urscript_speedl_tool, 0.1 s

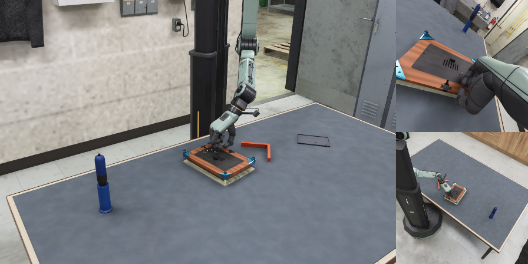R 113 801 1457, -1 100 -6, -88 -4 -46, 2, tips 22 41 129, 24 71 131, 8 53 88, -14 49 79. Base. Camera 836, 0 44 90, 100 -1 0

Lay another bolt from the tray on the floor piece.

speedl(in_tool([0.005, -0.008, -0.009, 0.00, 0.00, 0.00]), a=5)
rq_move(250)
set_thumb([0.000, 0.000, 0.000])
set_index([0.000, 0.000, 0.000])
set_middle([0.000, 0.000, 0.000])
set_ring([0.000, 0.000, 0.000])
set_base([0.000, 0.000, 0.00])
